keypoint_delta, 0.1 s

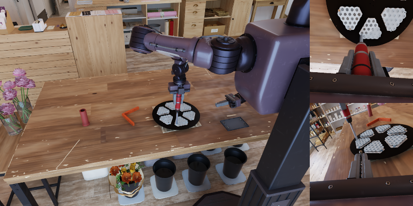R 379 765 1064, -96 20 -19, -14 22 96, 2. L 124 683 981, 0 100 0, 98 0 19, 29. Base. Camera 1644, -1 58 82, 100 1 0

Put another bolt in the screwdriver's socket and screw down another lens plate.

R499504501497490504497482496 L500502500471500494528500505
